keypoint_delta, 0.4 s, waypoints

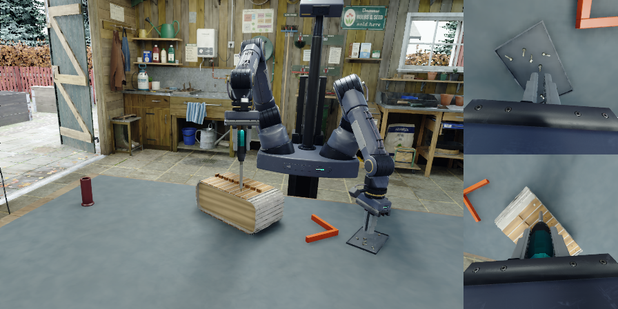R 42 278 1063, 3 99 -15, -99 0 -15, 31. L 475 526 979, 0 100 1, -29 -1 96, 10. Base. Camera 567, 1 28 96, 100 -3 0

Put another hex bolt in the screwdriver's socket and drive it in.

R501507500469500495530500504 L501521498498499505500499497
